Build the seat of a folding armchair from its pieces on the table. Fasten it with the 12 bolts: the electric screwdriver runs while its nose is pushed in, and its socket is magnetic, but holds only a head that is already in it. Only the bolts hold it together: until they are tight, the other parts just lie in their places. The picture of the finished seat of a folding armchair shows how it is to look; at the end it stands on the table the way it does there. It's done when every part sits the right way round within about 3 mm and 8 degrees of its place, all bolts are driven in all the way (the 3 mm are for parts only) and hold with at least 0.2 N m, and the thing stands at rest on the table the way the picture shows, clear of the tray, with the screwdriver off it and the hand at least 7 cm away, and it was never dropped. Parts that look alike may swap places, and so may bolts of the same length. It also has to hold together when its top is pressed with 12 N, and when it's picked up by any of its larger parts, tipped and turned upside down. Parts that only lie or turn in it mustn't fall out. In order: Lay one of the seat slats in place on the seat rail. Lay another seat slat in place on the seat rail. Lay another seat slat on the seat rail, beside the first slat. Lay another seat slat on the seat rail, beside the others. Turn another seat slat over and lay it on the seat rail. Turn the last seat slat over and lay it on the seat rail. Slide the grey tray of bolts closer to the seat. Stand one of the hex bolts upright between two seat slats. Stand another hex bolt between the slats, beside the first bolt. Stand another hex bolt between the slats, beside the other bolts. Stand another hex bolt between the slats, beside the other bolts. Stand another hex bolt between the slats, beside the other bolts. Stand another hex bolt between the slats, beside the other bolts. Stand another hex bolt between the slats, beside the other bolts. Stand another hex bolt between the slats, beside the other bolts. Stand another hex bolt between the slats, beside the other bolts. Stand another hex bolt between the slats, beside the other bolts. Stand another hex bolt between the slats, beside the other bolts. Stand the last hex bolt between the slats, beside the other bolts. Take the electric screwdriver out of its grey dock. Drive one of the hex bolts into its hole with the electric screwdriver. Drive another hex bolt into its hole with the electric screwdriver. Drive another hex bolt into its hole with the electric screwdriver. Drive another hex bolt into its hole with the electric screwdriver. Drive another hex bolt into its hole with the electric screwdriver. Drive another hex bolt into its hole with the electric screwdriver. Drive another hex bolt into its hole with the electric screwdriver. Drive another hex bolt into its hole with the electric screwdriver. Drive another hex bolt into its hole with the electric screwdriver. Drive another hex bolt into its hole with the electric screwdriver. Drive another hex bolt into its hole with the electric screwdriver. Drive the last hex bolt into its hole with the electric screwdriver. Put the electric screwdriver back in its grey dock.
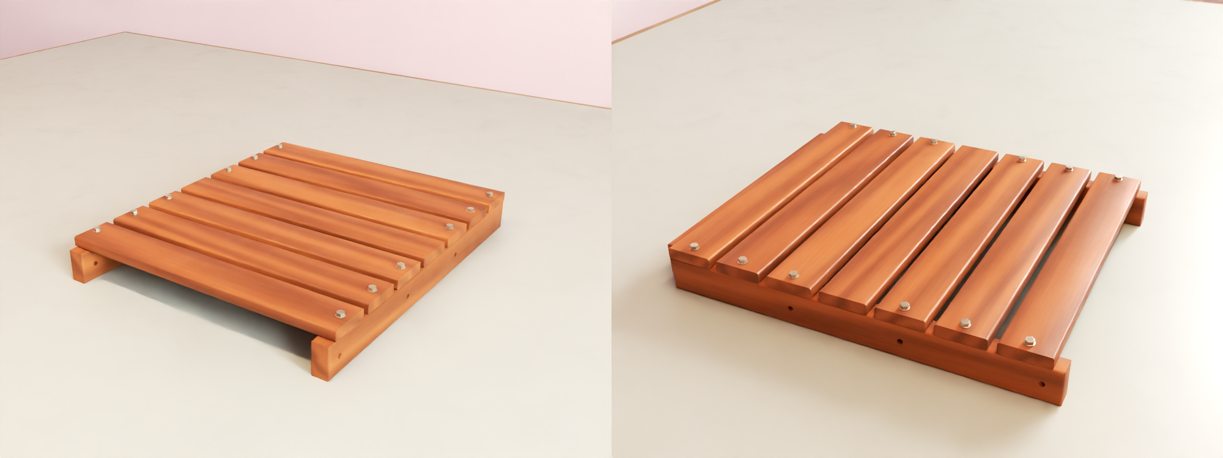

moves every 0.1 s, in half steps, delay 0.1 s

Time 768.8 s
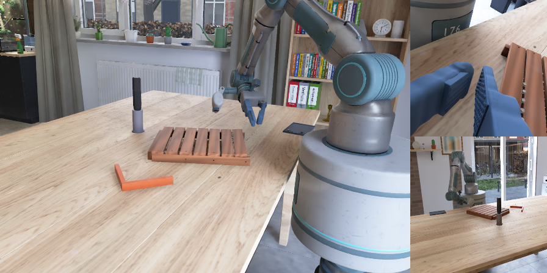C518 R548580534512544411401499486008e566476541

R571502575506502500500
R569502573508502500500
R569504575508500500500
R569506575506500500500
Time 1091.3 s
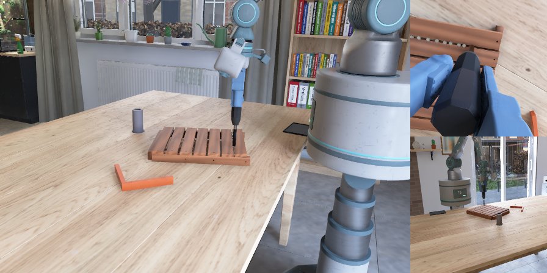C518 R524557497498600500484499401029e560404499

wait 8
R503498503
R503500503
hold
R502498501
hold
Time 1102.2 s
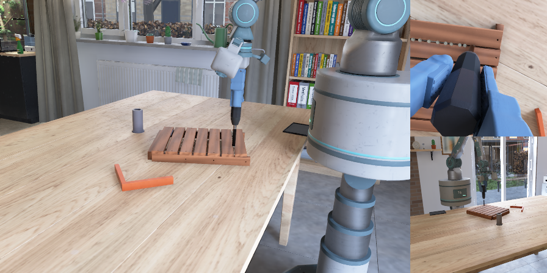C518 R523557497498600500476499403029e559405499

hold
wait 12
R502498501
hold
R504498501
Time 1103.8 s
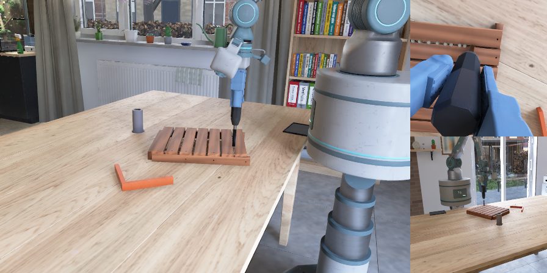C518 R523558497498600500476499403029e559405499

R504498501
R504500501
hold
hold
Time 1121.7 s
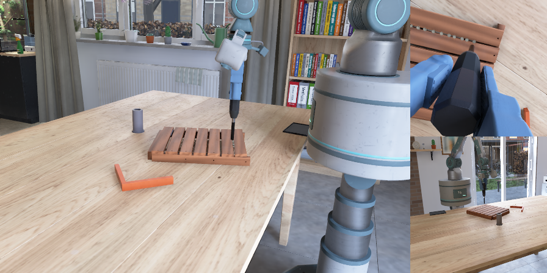C518 R522552497498600500491500400029e564402499

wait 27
R508506500
R513514499500498500500
R513518499
R506514502
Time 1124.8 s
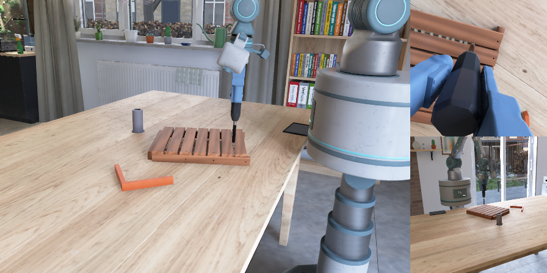C518 R524555497498600500492500400029e561403499

R504508501
R502504501
hold
hold
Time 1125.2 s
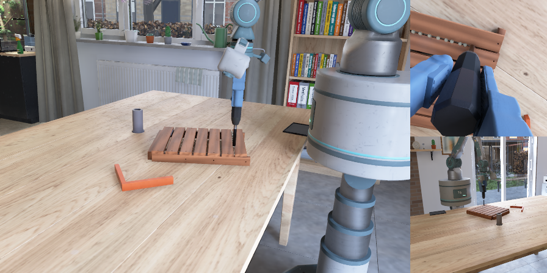C518 R524557497498600500492500400029e560404499

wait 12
R502498501
hold
R502498501
R502498501
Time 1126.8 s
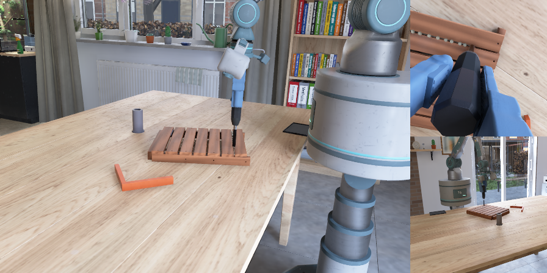C518 R524558497498600500492500400029e559405499

hold
R504498501
hold
hold
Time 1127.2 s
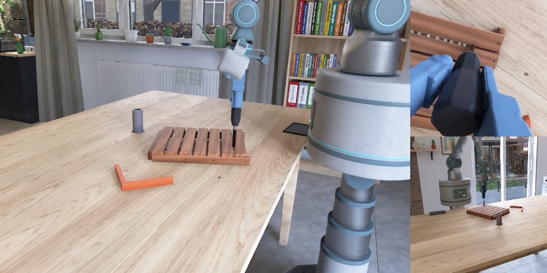C518 R524558497498600500492500400029e559405499

hold
hold
hold
hold
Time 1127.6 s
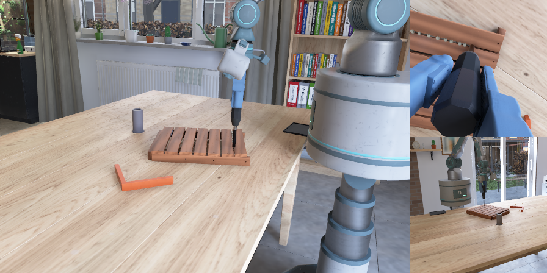C518 R524558497498600500492500400029e559405499

hold
hold
hold
hold
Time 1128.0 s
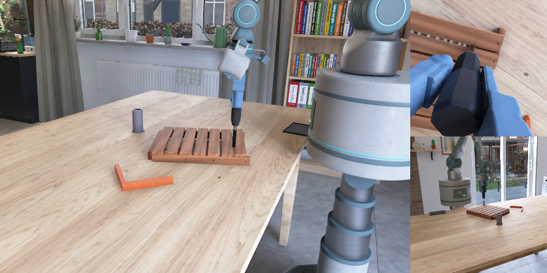C518 R524558497498600500492500400029e559405499

hold
hold
R502496501
R502494501
R504490501
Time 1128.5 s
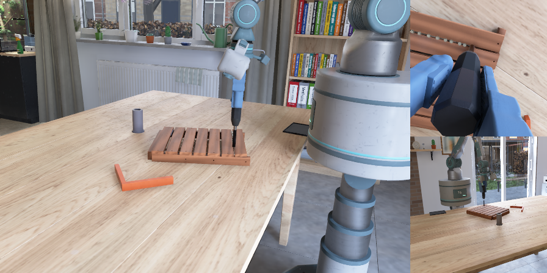C518 R524558497498600500492500400029e559405499

R504490501500496500500
R503494503500492500500
R503498503500490500500
R504498501500490500500
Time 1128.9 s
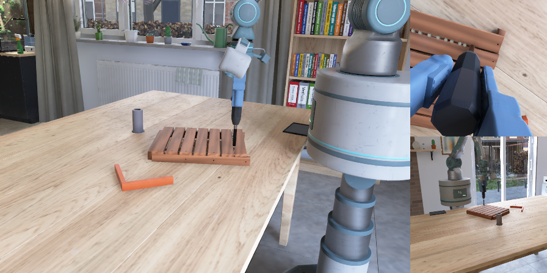C518 R524557497498600500496500400029e560404499

hold
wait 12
R502496501
R500498500
hold
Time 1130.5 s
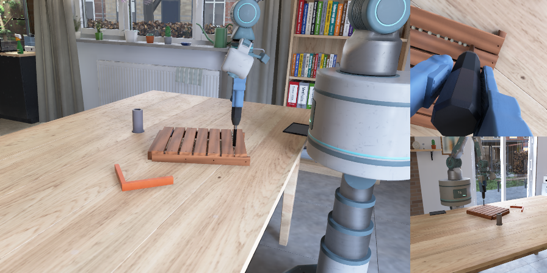C518 R524558497498600500499500400029e559405499

R502498501
R502498501
R504498501
hold
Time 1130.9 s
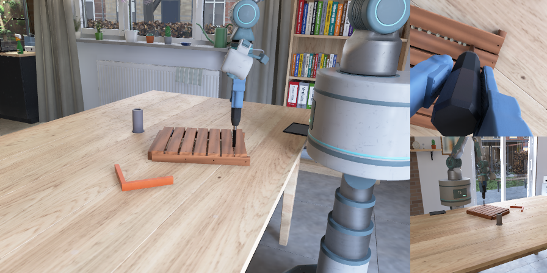C518 R524558497498600500499500400029e559405499

hold
R501498502
hold
hold
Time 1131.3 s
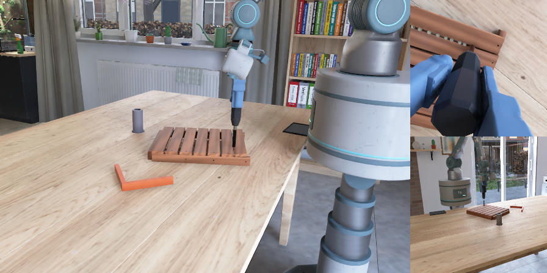C518 R524558497498600500499500400029e559405499

hold
hold
hold
hold
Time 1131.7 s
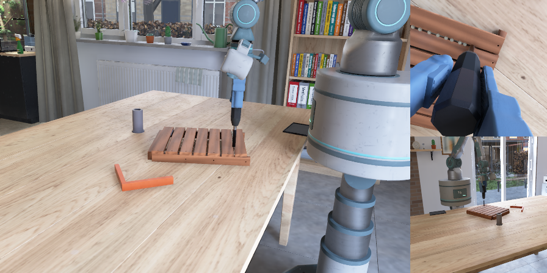C518 R524558497498600500499500400029e559405499

hold
hold
hold
hold
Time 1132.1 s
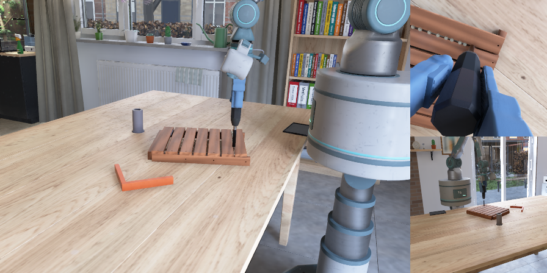C518 R524558497498600500499500400029e559405499

R504494501499498502500
R504492499499500502500
R502492501500508500500
R502494501500516500500
R499496502500520500500
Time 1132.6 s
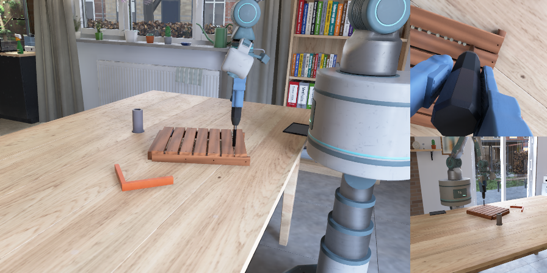C518 R524557497498600500496500400029e560404499

R499496502500520500500
R502496501502512501500
R502496501
R502496501499500502500
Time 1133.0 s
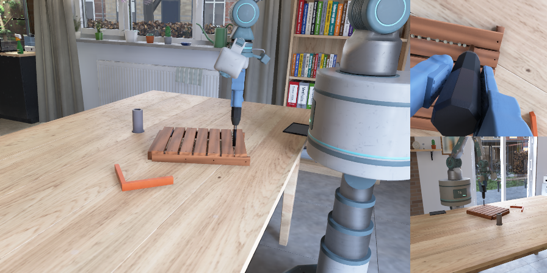C518 R524558497498600500484500401029e559405499

hold
hold
hold
hold
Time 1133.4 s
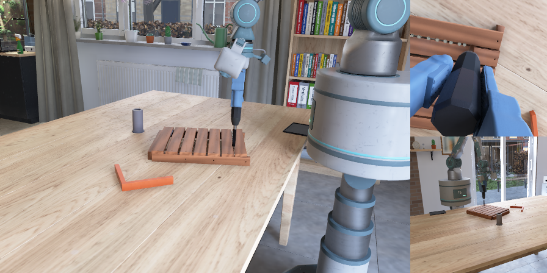C518 R523558497497600500484499401029e560405499

hold
hold
hold
hold
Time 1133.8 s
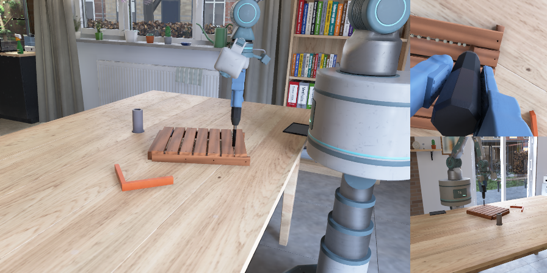C518 R523558497497600500484499401029e559404499

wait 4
R503498503
hold
R504500501
hold
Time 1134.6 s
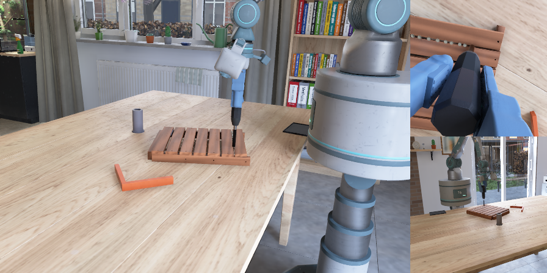C518 R524558497497600500484499401029e559405499

hold
hold
hold
hold
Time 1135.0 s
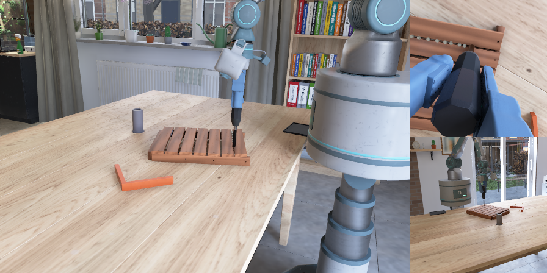C518 R524558497497600500484499401029e559405499

hold
hold
hold
hold
hold
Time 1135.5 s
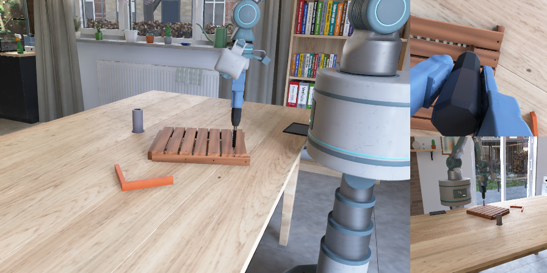C518 R524558497497600500484499401029e559405499

hold
hold
hold
hold
hold
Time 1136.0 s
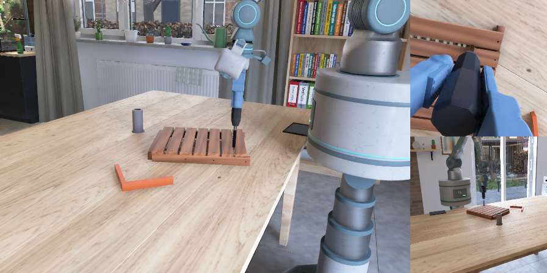C518 R524558497497600500484499401029e559405499

hold
hold
hold
R502492501
R502488501
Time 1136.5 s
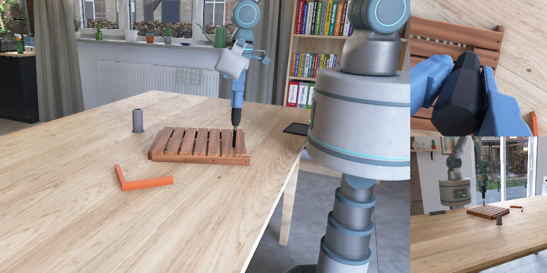C518 R524558497497600500484499401029e559405499

R502484501
R501482502
R501478502
R501474502
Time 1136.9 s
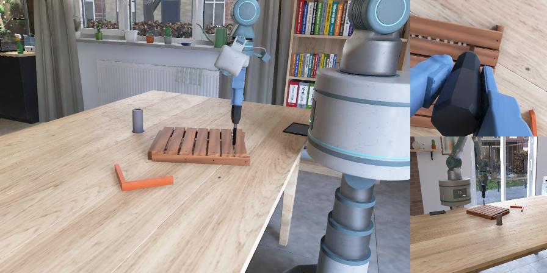C518 R523555497498600500484499401029e562403499

R495474496
R481478485
R464482473
R452488464
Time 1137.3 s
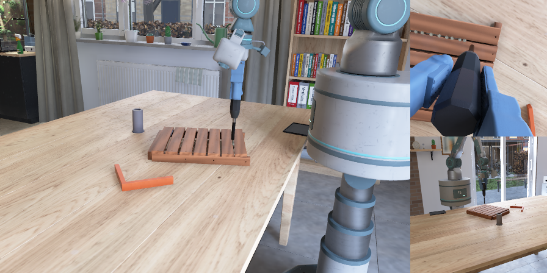C518 R520551495498600500484499401029e564402498

R447496460500500500500
R450502463
R460502470
R478500483
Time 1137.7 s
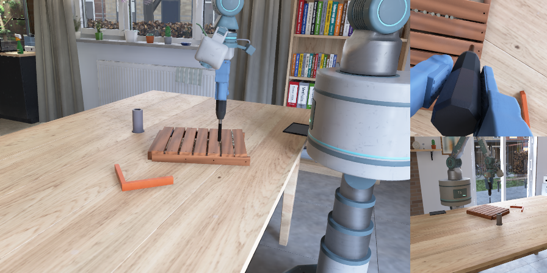C518 R509551487498600500484500401029e558406493

R491500493
R501498498
hold
hold
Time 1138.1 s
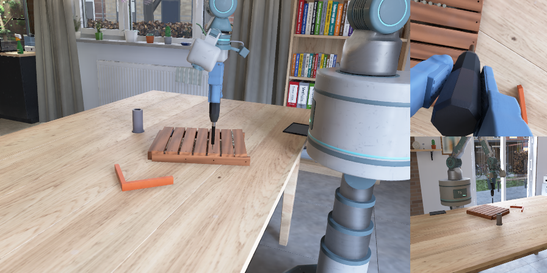C518 R506552485498600500484499401029e557407493

hold
hold
hold
hold
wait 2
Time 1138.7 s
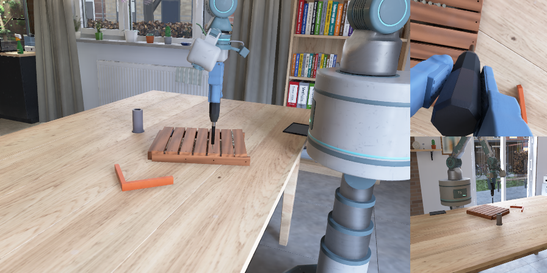C518 R507552485498600500484499401029e557407493

hold
hold
hold
hold
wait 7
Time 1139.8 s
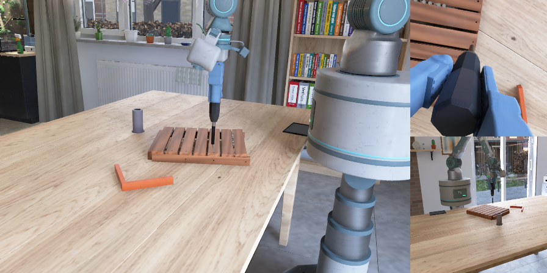C518 R507552485498600500484499401029e557407493

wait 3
R504498501
R508502502
R510504501
R508504500
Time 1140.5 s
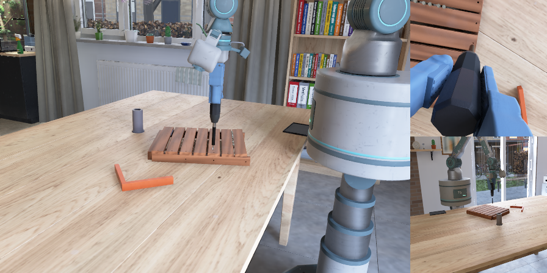C518 R507553485498600500484499401029e557407493

R506502500
R504500501
hold
hold
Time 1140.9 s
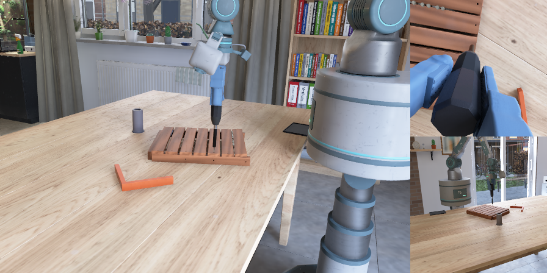C518 R508554485498600500484499401029e556407492

R504498501
hold
R502498501
R501498502
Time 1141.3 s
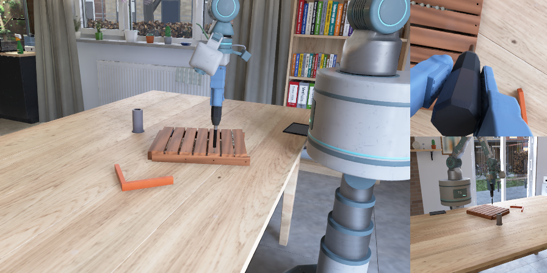C518 R508554485498600500484499401029e556408492

R501500502
R504502501
R504504501
R504506501
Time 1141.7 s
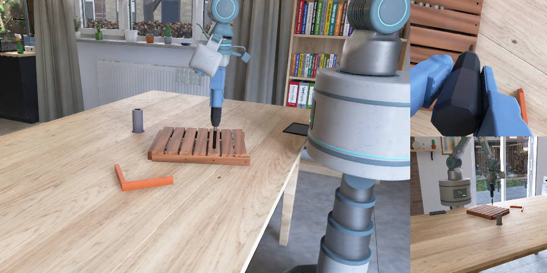C518 R508556485498600500484499401029e555408492

R502506501
R502506501
R504496501
hold
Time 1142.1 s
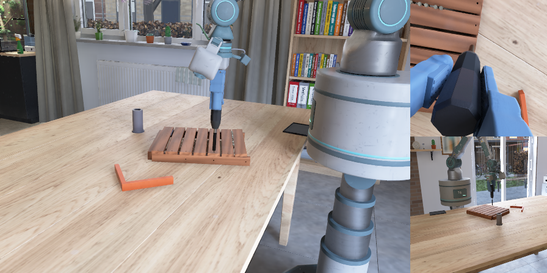C518 R508557485498600500484499401029e554409492

hold
hold
hold
hold
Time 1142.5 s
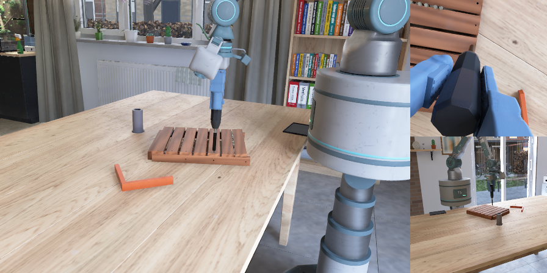C518 R508557485497600500484499401029e555409492

hold
hold
hold
hold
hold
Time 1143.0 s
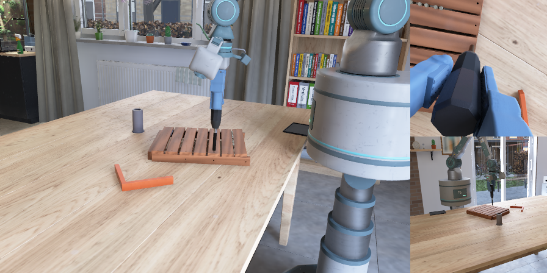C518 R508557485497600500484499401029e555409492

hold
R501502502
R501504502
R504506501
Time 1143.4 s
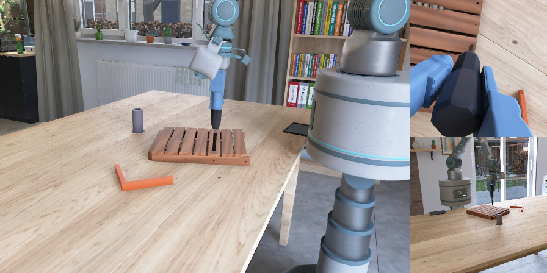C518 R508557485498600499484499401029e554409492

R504506501
hold
R503504503
R503506503
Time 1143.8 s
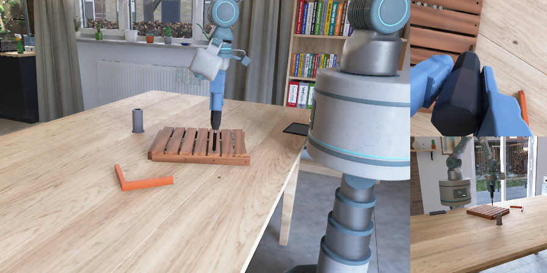C518 R508558485498600500484499401029e554409492

hold
R504506501
R504506501
hold
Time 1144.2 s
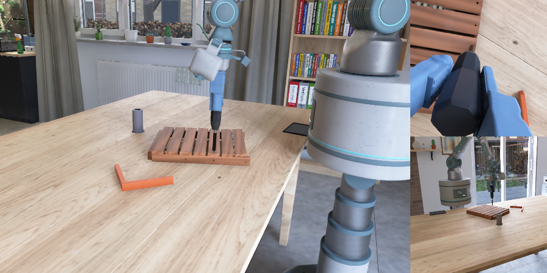C518 R508558485498600500484499401029e554410492

R503506503
R503508503
hold
hold
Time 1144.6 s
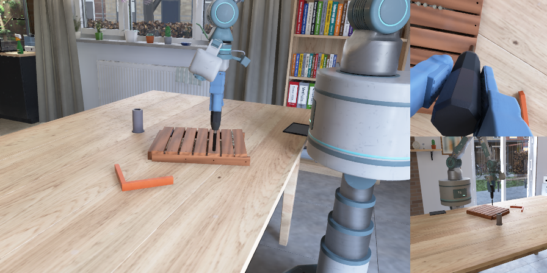C518 R508558485498600499484499401029e553410492

hold
hold
hold
hold
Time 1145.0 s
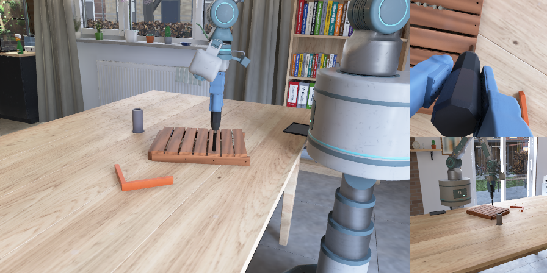C518 R508558485498600499484499401029e553410492

R504508501
hold
hold
hold
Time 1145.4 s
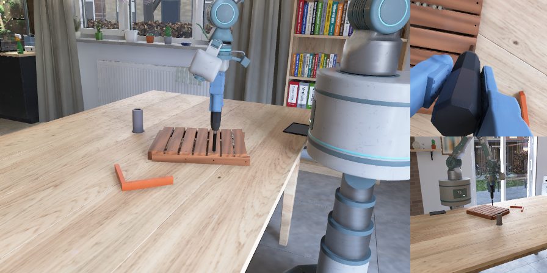C518 R508558485498600500484499401029e553410492

hold
hold
R503508503
hold
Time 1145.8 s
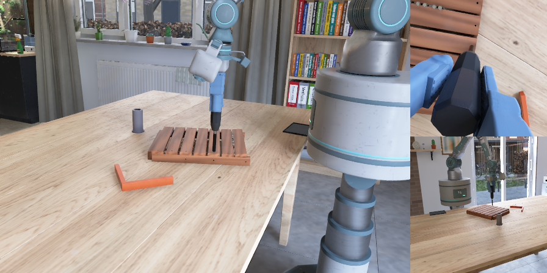C518 R508559485498600500484499401029e553410492

hold
hold
hold
hold
